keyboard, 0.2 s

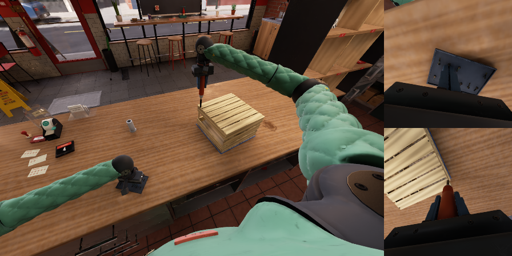R 59 419 741, 0 100 0, -96 0 -29, 31. L -296 748 292, 0 100 0, -99 0 11, 2. Base. Head -21 46. Camera 1523, 0 72 69, 100 0 0

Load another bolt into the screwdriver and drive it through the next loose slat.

R> r3 w1 x10 L> d3 r9 w4 x2
